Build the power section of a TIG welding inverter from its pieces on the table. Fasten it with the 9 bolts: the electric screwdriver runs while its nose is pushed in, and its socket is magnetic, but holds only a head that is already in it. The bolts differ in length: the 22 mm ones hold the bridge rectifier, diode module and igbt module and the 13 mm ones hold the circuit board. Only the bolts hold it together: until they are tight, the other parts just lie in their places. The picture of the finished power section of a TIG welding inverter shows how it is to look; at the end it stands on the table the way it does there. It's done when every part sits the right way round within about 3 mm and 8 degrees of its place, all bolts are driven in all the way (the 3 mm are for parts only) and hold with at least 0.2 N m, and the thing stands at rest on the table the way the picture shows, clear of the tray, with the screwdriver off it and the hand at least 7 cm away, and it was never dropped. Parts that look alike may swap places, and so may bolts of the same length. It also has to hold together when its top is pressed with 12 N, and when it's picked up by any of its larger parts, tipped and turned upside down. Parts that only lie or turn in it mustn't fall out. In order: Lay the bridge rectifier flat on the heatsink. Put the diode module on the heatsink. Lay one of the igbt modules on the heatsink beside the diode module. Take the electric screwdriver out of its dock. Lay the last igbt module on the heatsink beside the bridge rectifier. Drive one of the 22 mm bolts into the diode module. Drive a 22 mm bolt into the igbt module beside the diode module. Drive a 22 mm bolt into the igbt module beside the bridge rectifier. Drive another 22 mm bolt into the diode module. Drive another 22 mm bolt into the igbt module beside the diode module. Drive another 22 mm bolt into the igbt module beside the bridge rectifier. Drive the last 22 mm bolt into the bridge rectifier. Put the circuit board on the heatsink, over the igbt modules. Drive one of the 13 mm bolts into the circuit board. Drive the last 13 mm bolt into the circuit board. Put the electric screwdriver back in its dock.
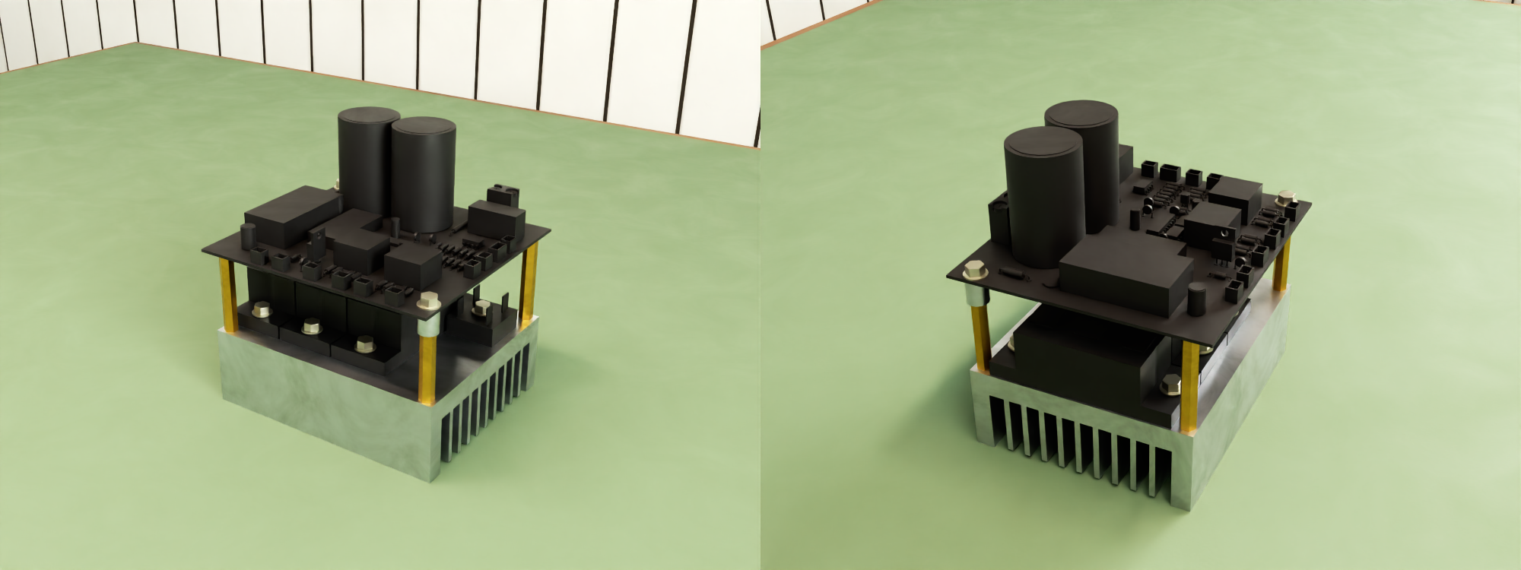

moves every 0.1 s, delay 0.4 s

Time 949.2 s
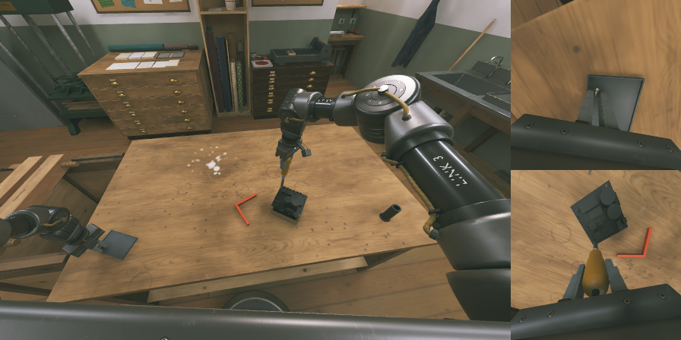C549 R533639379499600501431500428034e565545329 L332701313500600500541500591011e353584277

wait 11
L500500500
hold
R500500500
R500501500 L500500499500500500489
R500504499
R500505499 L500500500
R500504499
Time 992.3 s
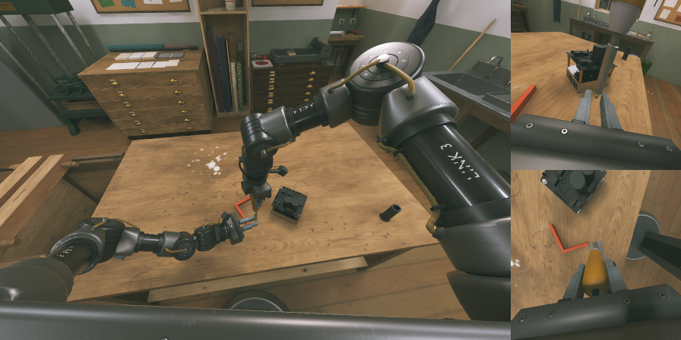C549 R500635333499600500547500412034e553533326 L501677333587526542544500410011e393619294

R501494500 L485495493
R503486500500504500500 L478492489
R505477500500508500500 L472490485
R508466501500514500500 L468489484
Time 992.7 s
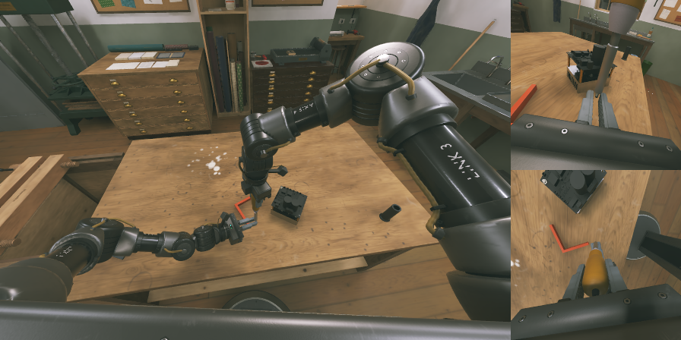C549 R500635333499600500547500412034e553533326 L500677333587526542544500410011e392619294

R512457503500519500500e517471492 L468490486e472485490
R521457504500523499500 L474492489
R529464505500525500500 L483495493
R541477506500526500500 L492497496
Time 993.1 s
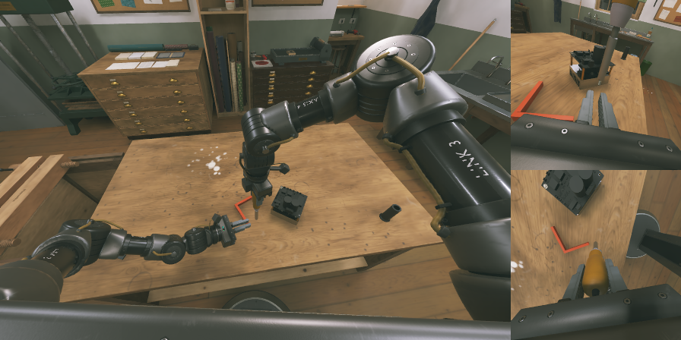C549 R502631333499600500542500409034e556530326 L492674329587526542544501410011e384616290

R551489509500526500500
R557497510499526500500e551499493 L501500500
R559500511500526500500
R554505510500526500500
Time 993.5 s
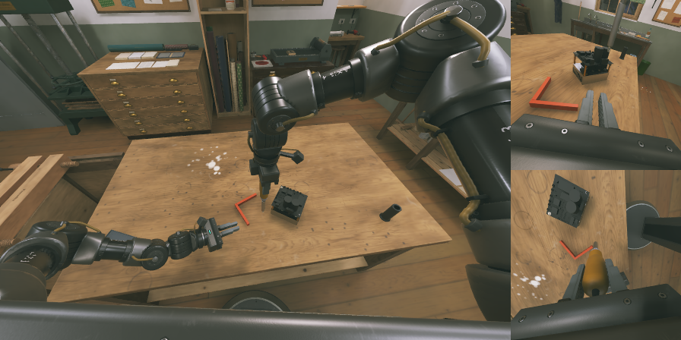C549 R509615334499600500514500401034e566519323 L482670325587526542544501410011e376610287

R546513508500526500500
R536527506500526499500
R528538504500525499500e519527503 L499500500
R519541503500522500500
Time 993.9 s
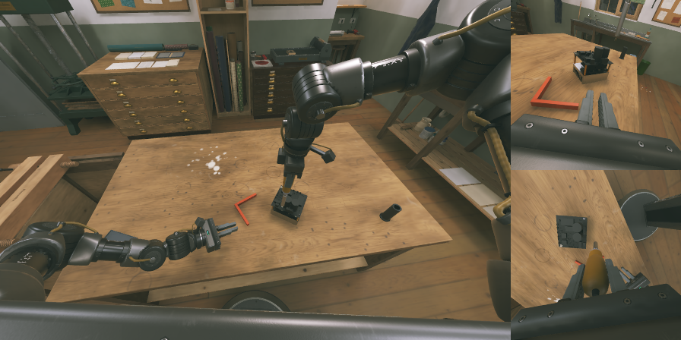C549 R530612338499600500478500402034e585518320 L481670325587526542544500410011e374610286

R514538503500518500500
R509528502500512500500
R504517500500506500500
R501507500
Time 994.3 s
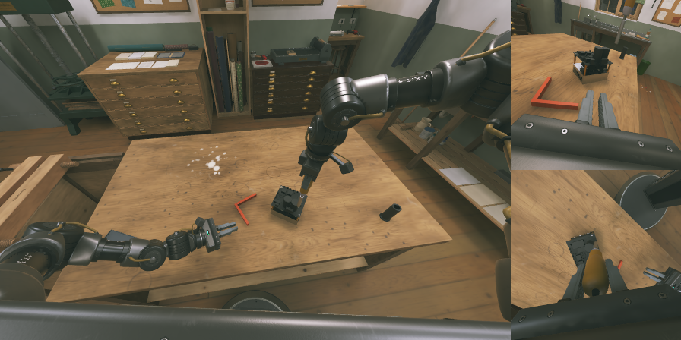C549 R545622341499600501445500416034e597526320 L481670325587526542544501410011e374610287

R500502499
hold
hold
hold
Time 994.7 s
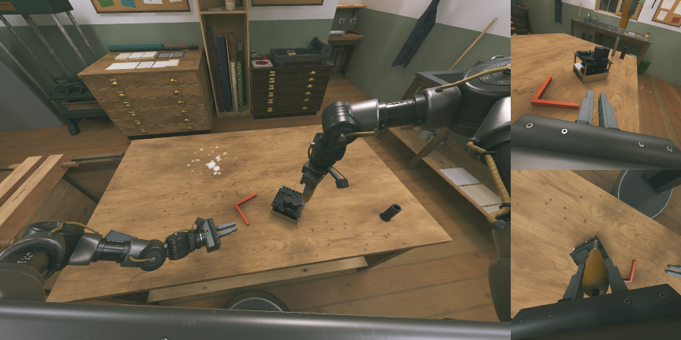C549 R550634342499600501431500428034e600536321 L481670325587526542544500410011e374610286

hold
hold
hold
hold
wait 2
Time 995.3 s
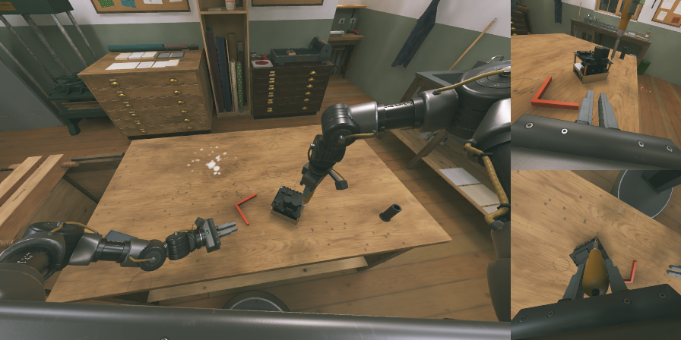C549 R550635342499600501431500428034e601537321 L481670325587526542544500410011e375610286

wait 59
R499500499
hold
R499502499
R500502499
R500503498
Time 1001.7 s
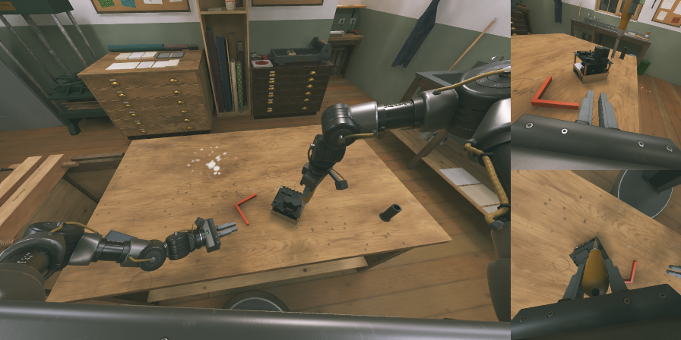C549 R550635342499600501431500428034e601537321 L481670325587526542544500410011e375610286

R500503499
R500504499
R500503499
R500502499
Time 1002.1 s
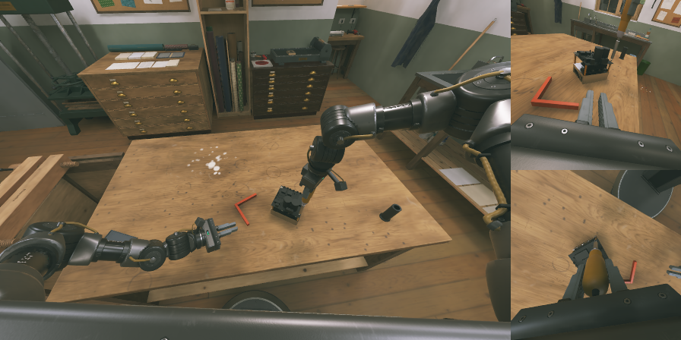C549 R550636341499600501431500428034e600537321 L481670325587526542544500410011e375610286

R501501499
hold
hold
R500499500
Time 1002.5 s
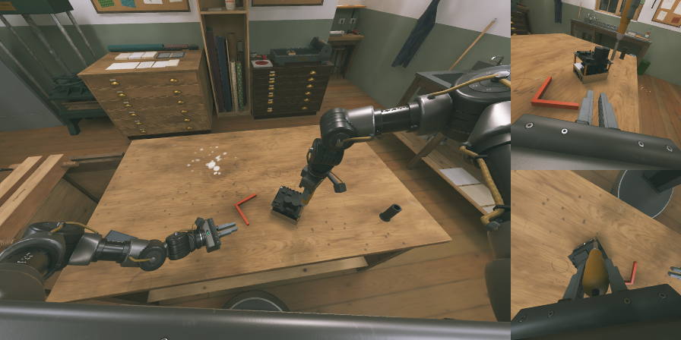C549 R550638341499600501431500428034e600539321 L481670325587526542544500410011e375610286

hold
hold
hold
hold
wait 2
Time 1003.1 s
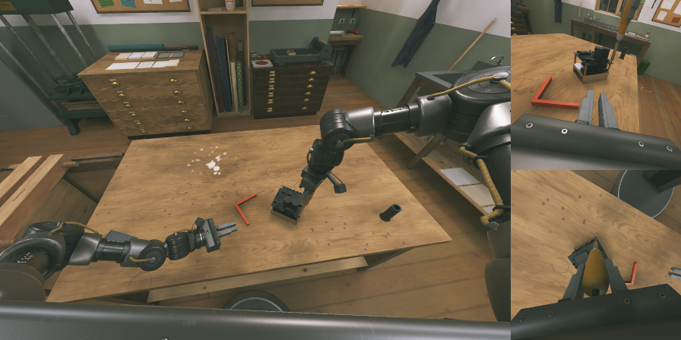C549 R550638341499600501431500428034e600539321 L481670325587526542544500410011e375610286

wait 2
R500501500e498498500
R499503499
R499504499
R499503499
R499504499
hold
R500504500
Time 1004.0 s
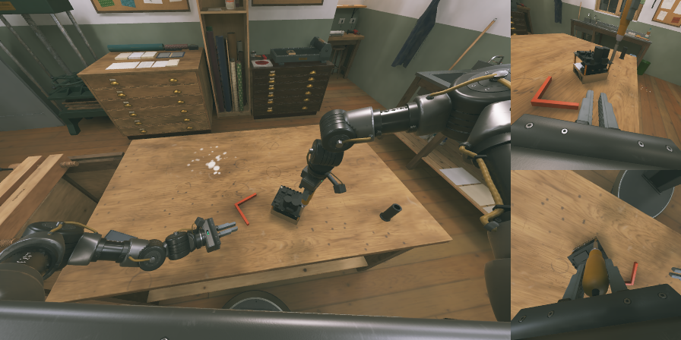C549 R550639341499600501431500428034e600538322 L481670325587526542544500410011e374610287

hold
R500503499
R500503499
hold
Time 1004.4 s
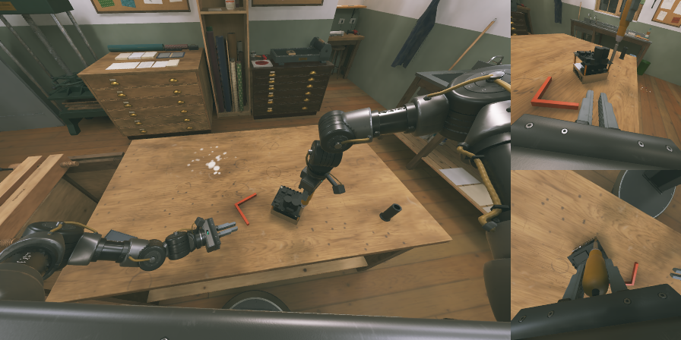C549 R549639341500600501431501428034e599539322 L481670325587526542544501410011e374610287

R501503500
hold
R501503501
R500503501
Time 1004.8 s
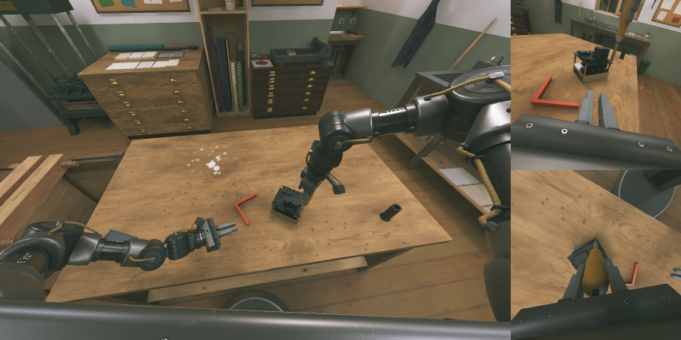C549 R550639341500600502431501428034e600539322 L481670325587526542544501410011e374610287

hold
R499503500
hold
R499504500
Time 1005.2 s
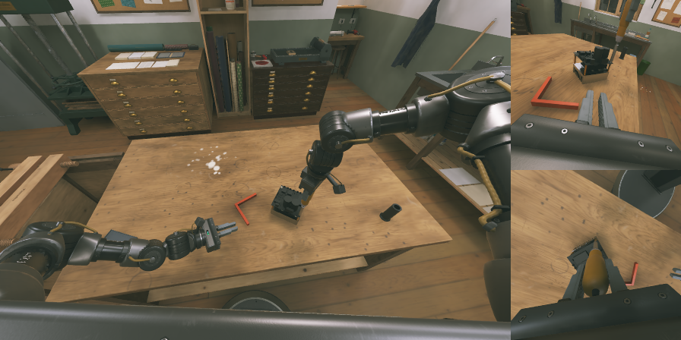C549 R550639341499600501431500428034e600539322 L481670325587526542544501410011e374610287

hold
hold
R500504500
hold
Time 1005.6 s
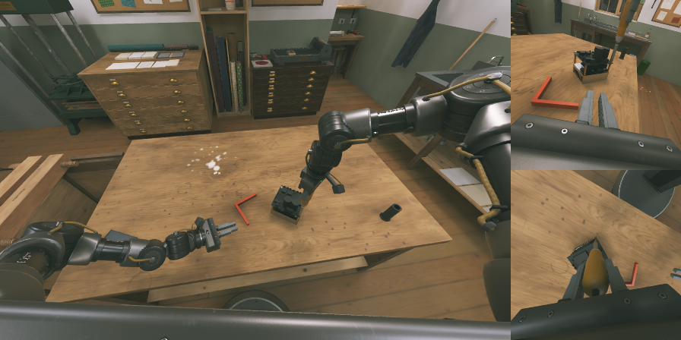C549 R549640341500600501431500428034e599539322 L481670325587526542544501410011e374610287

hold
hold
hold
R500503500
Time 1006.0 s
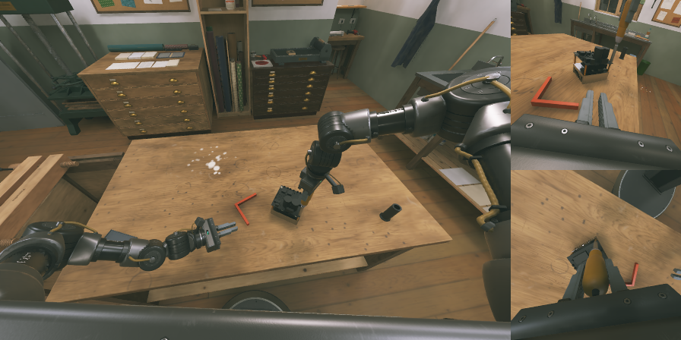C549 R549640341500600501431501428034e599540322 L481670325587526542544501410011e374610287

hold
hold
R500503500
hold
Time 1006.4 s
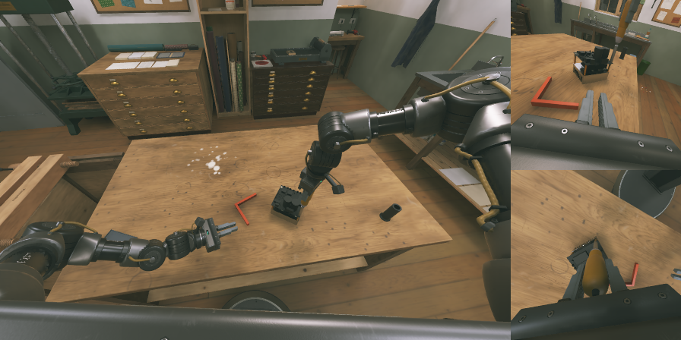C549 R549640341500600501431500428034e599540322 L481670325587526542544501410011e374610287

R500504500
hold
R500504499
hold
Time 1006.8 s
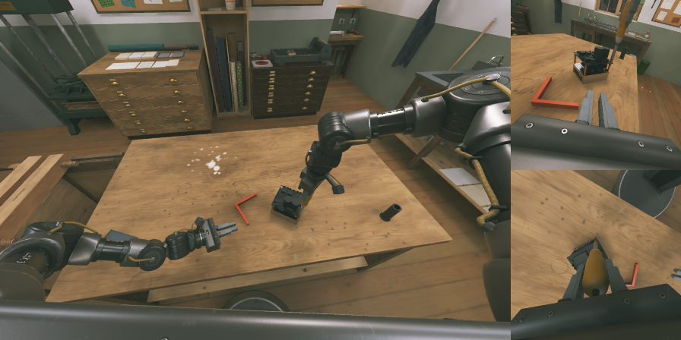C549 R549640341500600501431500428034e599540322 L481670325587526542544501410011e374610287

hold
R499504499
hold
hold
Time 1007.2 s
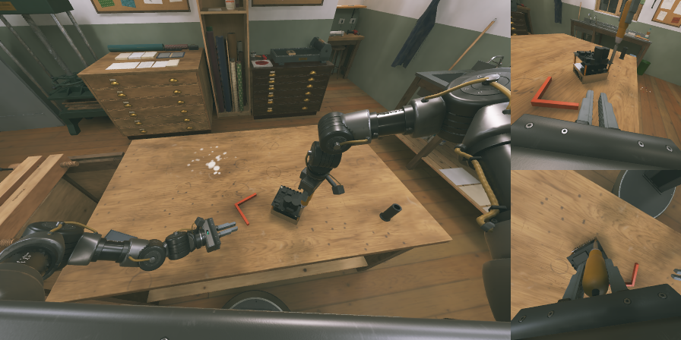C549 R550640341499600501431500428034e599540322 L481670325587526542544501410011e374610287

hold
hold
hold
hold
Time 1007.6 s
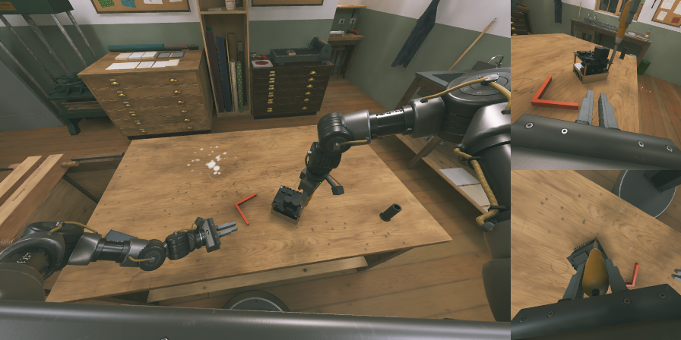C549 R549641341500600501431501428034e599540322 L481670325587526542544501410011e374610287

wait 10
R500503500
R500502500
R500501500
R500499499
R500499499
hold
hold
hold
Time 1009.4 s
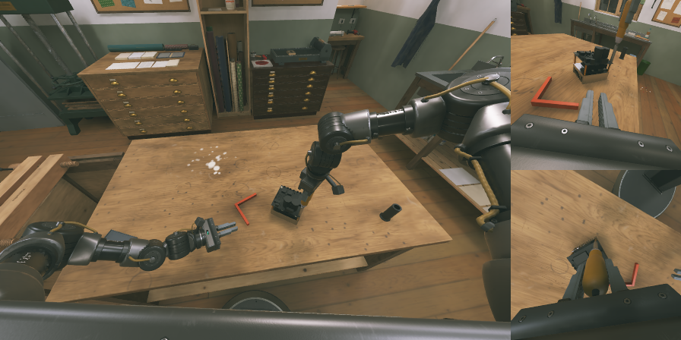C549 R549640341500600501431501428034e599540322 L481670325587526542544501410011e374610287

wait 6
R499500500
R499499500
R500497499
R500495499
R500493499
R500492499
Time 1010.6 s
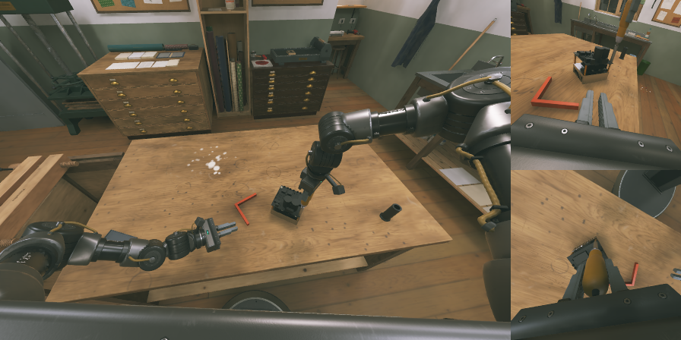C549 R549640341499600501431501428034e599540322 L481670325587526542544501410011e374610287

R500494499
R500496500
R500494501
R500490501
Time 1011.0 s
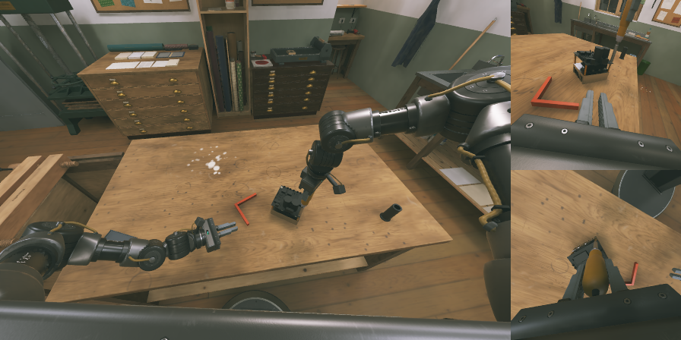C549 R549639341499600501431500428034e600539321 L481670324587526542544500410011e374610286

R501483500
R501477500
R500479500e501483496
R500485499
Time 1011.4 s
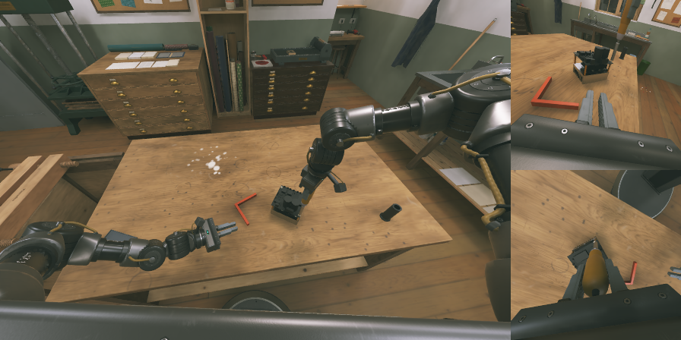C549 R549637341499600501431500428034e600538321 L481670325587526542544500410011e374610287

hold
R500497500
hold
hold
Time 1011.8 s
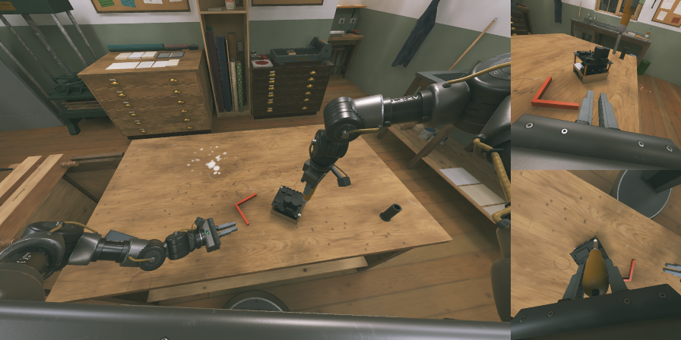C549 R550630341499600501431500428034e601533320 L481670325587526542544501410011e374610287

hold
hold
hold
hold
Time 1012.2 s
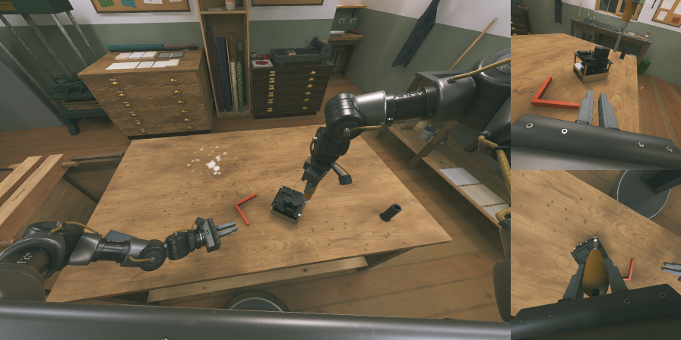C549 R550628341499600501431500428034e601531320 L481670325587526542544500410011e374610287

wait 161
R503499500500501500500
R508499500500503500500
R519500501500506500500
R532501503500509500500
R546502504500512500500
R556502504500514500500e539502478
R561501504500515500500
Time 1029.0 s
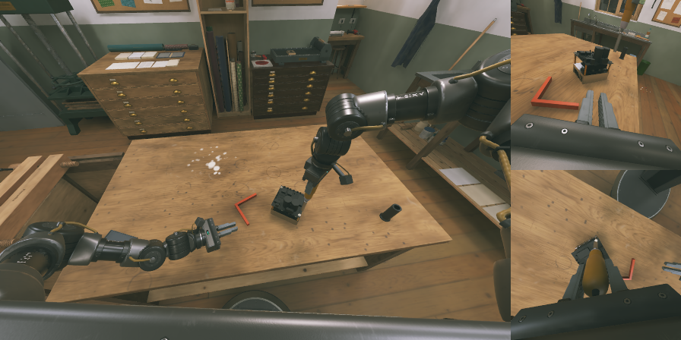C549 R551628341499600501430500429034e602531319 L481670325587526542544500410011e375610286

R561500505500516500500
R560501505500516499500
R559501503500515499500e530503475
R559501504500515499500
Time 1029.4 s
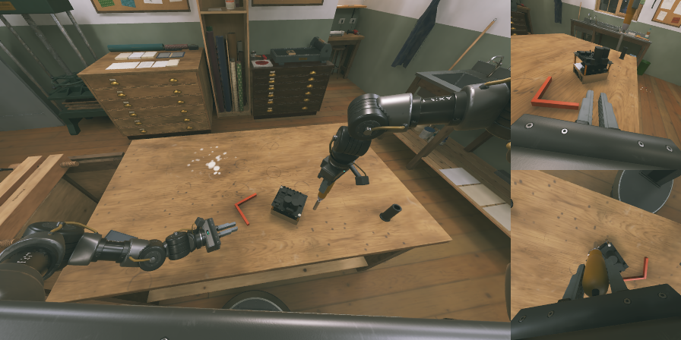C549 R567629343499600501420500440034e614533313 L481670325587526542544500410011e374610286

R559500507501516500500
R559499508501516500500e519504481
R558499505500515500500
R558498503500515499500
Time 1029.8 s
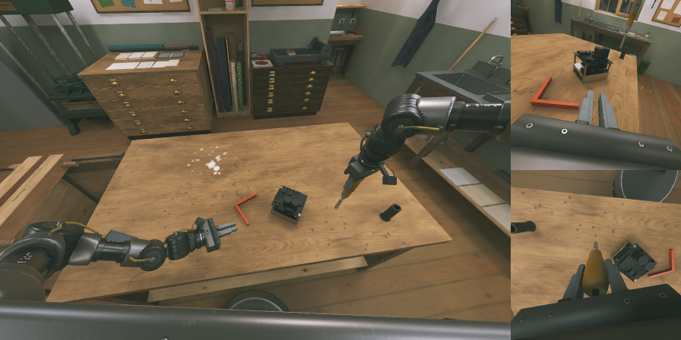C549 R591630345499600501409500459034e628535303 L481670325587526542544501410011e374610287

R557499503500515499500
R556499504500516499500
R555501503500516500500
R555502503501515500500
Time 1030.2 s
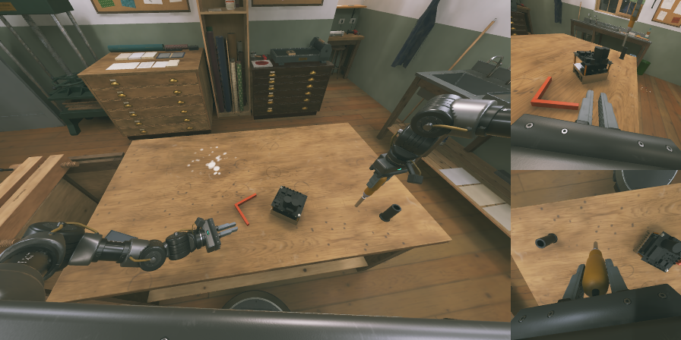C549 R615631347499600501402500479034e637537294 L481671325587526542544501410011e374610286

R558501504501515499500
R554501505500514499500
R545503504500512499500
R531504503500508499500
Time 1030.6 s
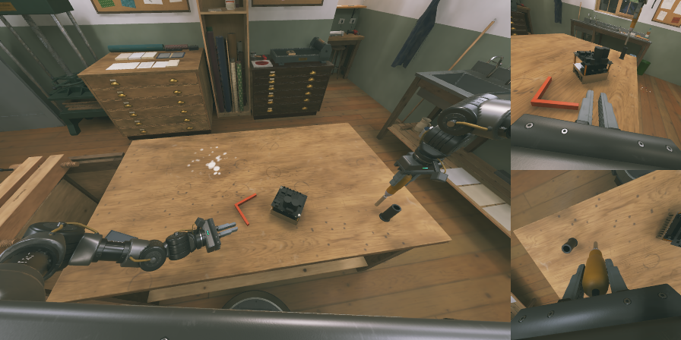C549 R637631348500600501400500501034e640540291 L481671325587526542544501410011e375610287

R518504502500505499500
R508503501
hold
R500499500
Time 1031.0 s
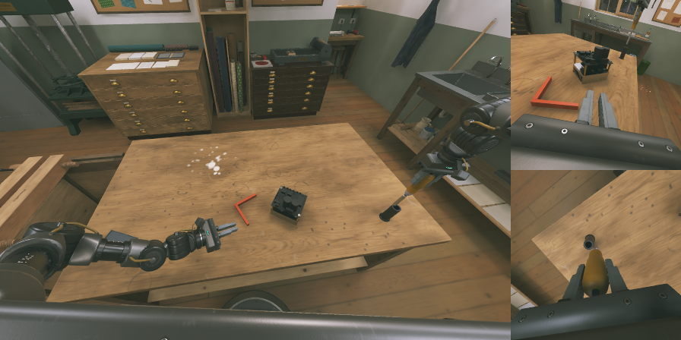C549 R658633350500600501402499520034e639544294 L481671325587526542544501410011e374610287

hold
hold
hold
hold
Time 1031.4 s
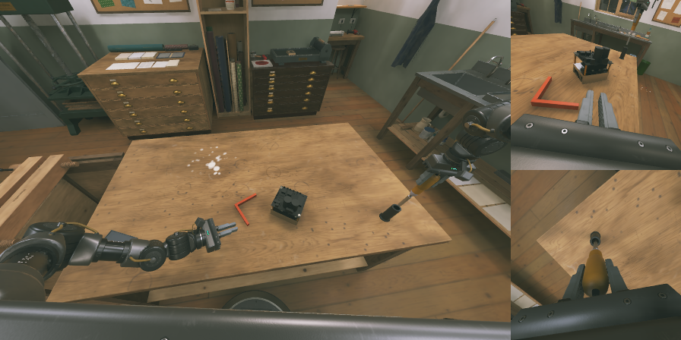C549 R664634350500600501403500524034e637547296 L481671325587526542544501410011e375610286

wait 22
R499500499
R499502499
R500507499
R500515499
R500523499
R501530498
